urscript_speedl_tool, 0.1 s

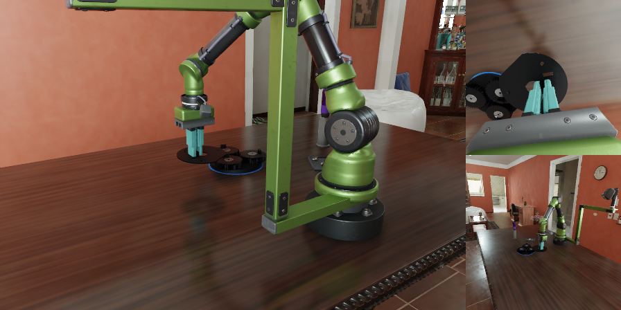R -103 320 960, -2 100 3, -83 0 -56, 8. Camera 1175, 0 33 94, 100 0 0

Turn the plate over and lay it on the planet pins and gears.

speedl(in_tool([-0.100, -0.203, -0.041, -0.03, -0.14, 0.62]), a=5)
rq_move(254)
